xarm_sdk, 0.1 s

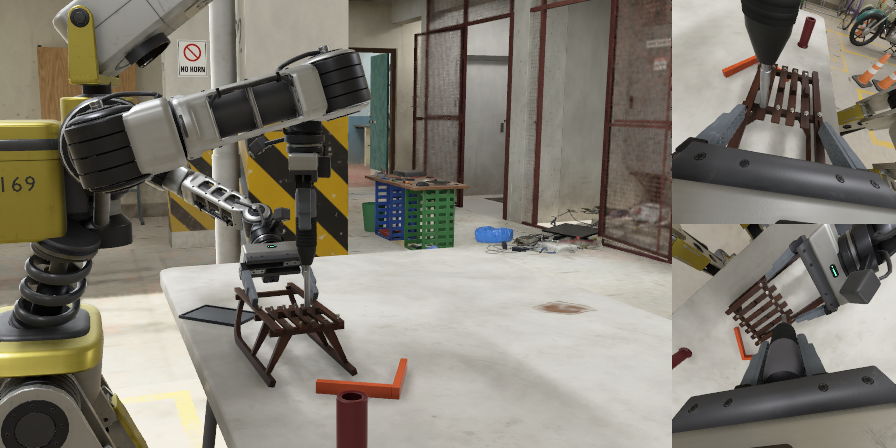R 380 73 247, 1 -1 -100, 35 94 -1, 37. L 347 104 107, 3 -85 -52, -100 -3 0, 103. Base. Camera 22 -1134 447, 32 93 -16, 95 -32 0
right.set_servo_cartesian([379.8, 73.4, 247.0, -179.6, 0.4, 159.8])
right.set_gripper_position(286)
left.set_servo_cartesian([346.8, 104.0, 106.7, -179.8, -58.6, -88.3])
left.set_gripper_position(795)
base.move(0.0, 0.0, 0.0)

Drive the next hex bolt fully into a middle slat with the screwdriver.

right.set_servo_cartesian([379.8, 73.4, 257.0, -179.6, 0.4, 159.8])
right.set_gripper_position(210)
left.set_servo_cartesian([346.6, 105.1, 102.1, -179.9, -58.0, -88.3])
